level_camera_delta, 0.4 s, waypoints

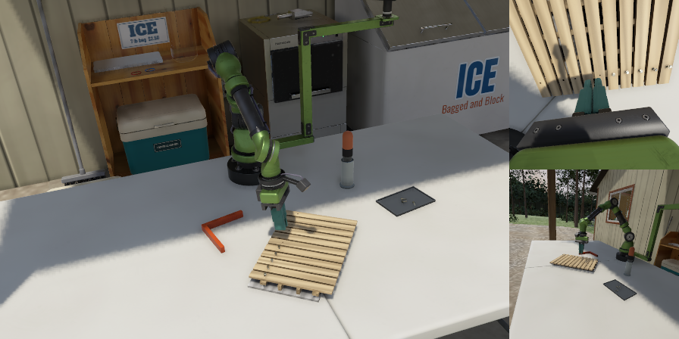R 9 783 1095, 10 99 -3, -32 0 -95, 6. Camera 1622, -4 49 87, 100 8 0

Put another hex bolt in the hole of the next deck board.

R481502493502505506494
